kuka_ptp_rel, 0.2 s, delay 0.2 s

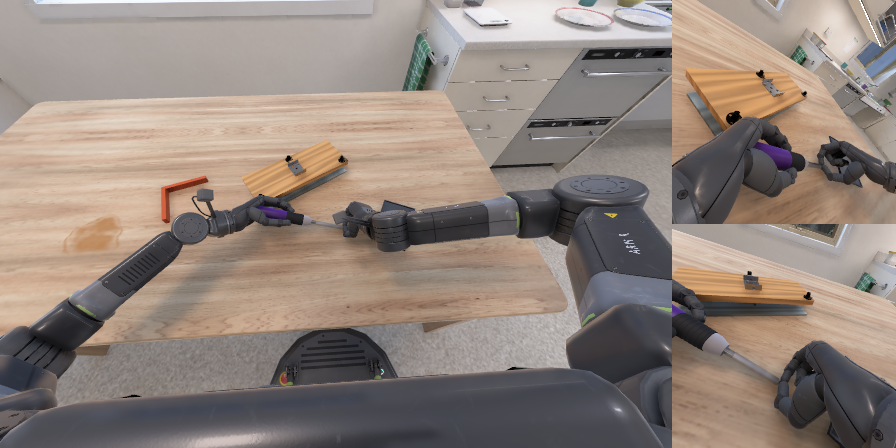R joints 77 39 -107 118 17 -60 117, 442 -51 -2, 5 38 -93, 100 -9 2, 0, tips 18 39 106, 19 52 108, 6 44 65, -10 42 58, -21 40 53. L joints 26 50 -42 103 99 -30 33, 452 103 53, -17 -92 -35, -98 10 19, 23, tips 16 -28 124, 23 -66 125, 7 -66 124, -10 -43 56, -22 -42 51. Torso joints 242. Base. Head -3 53. Camera 108 -4 556, 53 -4 -85, -6 -100 1

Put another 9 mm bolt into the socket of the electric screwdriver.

L: PTP_REL {A1 3.88, A2 1.17, A3 -3.57, A4 0.83, A5 -5.52, A6 -2.57, A7 15.07}
L: GRIP(8.4)
